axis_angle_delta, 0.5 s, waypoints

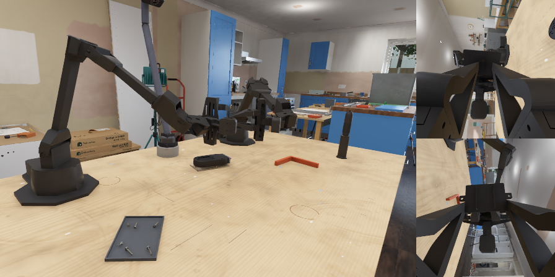R 346 -19 215, 0 100 0, 0 0 100, 56. L 351 13 210, -70 -71 -3, 0 4 -100, 19. Camera 836 -689 337, -64 74 -23, 75 66 4

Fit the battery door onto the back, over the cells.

right position: 0.0 -0.1 -0.1; rotation: -0.77 -0.62 -0.11 0.1; gripper: 5.3
left position: 0.1 -0.1 0.1; rotation: -0.22 -0.13 0.97 0.5; gripper: 1.2
